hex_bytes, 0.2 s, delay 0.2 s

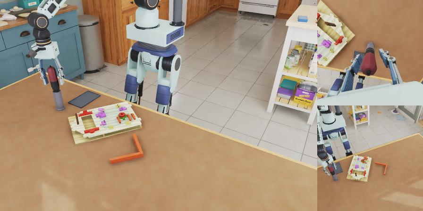R -500 612 1171, 3 100 -1, -100 3 7, 66. Base. Camera 773, 0 54 84, 100 0 0

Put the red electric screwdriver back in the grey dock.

7FE7EC66B800800800855800800800
